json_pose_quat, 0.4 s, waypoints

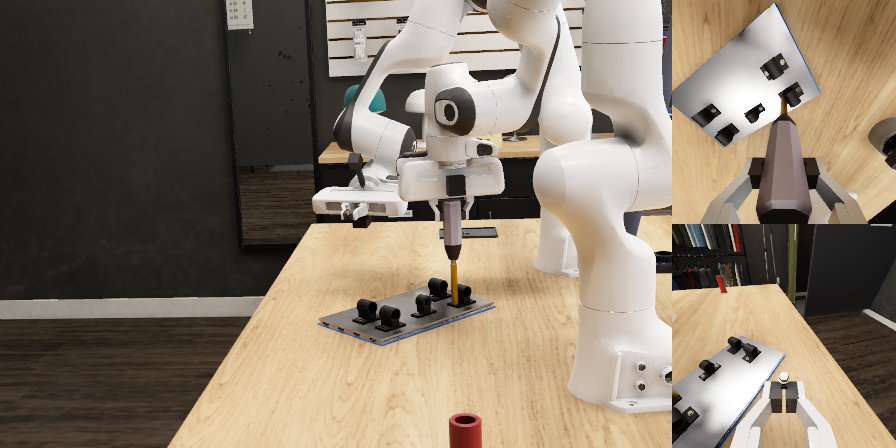R 517 -158 174, 24 95 -20, 97 -24 0, 3. L 308 -36 196, -1 -1 -100, -97 -24 1, 33. Camera 285 1829 600, 13 -97 -22, -99 -12 -5
{"right": {"position": [0.517, -0.158, 0.174], "rotation": [0.389, -0.611, -0.476, -0.499], "gripper": 0.003}, "left": {"position": [0.308, -0.036, 0.196], "rotation": [0.007, 0.788, -0.616, 0.002], "gripper": 0.033}}

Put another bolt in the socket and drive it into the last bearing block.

{"right": {"gripper": 0.000}, "left": {"position": [0.308, -0.035, 0.202], "rotation": [0.006, 0.788, -0.616, 0.003], "gripper": 0.023}}
